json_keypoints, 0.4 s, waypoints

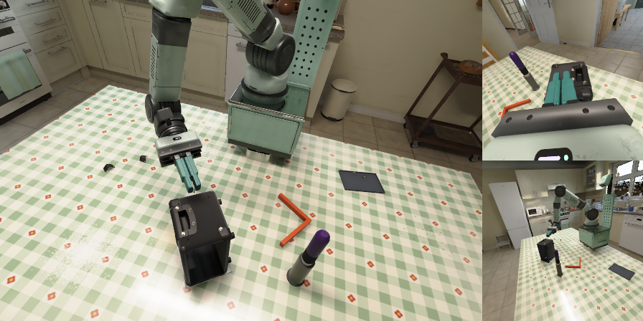R 467 -82 246, 70 67 -26, 69 -72 0, 6. Camera 764 76 651, -70 -14 -70, -28 95 9
{"arm": {"points": [384.0, -162.3, 277.8, 458.4, -72.8, 246.0, 476.5, -91.6, 246.0]}}

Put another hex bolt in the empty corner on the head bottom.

{"arm": {"points": [386.9, -164.8, 273.8, 463.3, -77.5, 241.8, 477.2, -91.9, 241.7]}}
